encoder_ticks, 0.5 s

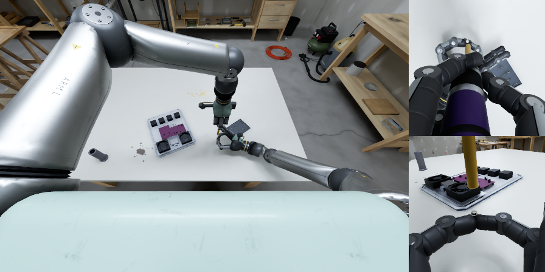R joints 25 43 -74 76 6 44 129, 500 -75 70, 35 94 -4, 94 -35 0, 0, tips 0 -9 128, 23 84 143, 0 4 130, -23 87 141. L joints 102 -3 -111 85 -68 10 -5, 510 -78 220, 5 -2 -100, 100 -6 5, 24, tips 0 11 144, 23 -3 147, 0 -31 146, -23 7 141. Torso joints 804. Base. Head 0 60. Camera 122 -2 753, 50 0 -87, 0 -100 0
2336,2539,1202,2917,2114,2550,3520,0,0,-9,128,23,84,143,0,4,130,-23,87,141,3205,2017,786,3012,1271,2166,1989,24,0,11,144,23,-3,147,0,-31,146,-23,7,141,804,0,0,2048,2047,2732

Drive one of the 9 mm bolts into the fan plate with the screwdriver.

2336,2537,1202,2913,2114,2552,3519,0,0,-5,125,23,89,140,0,-1,127,-23,89,140,3180,2013,793,3002,1249,2142,2234,10,0,-9,134,23,-2,146,0,-3,136,-23,7,141,805,0,0,2048,2047,2732
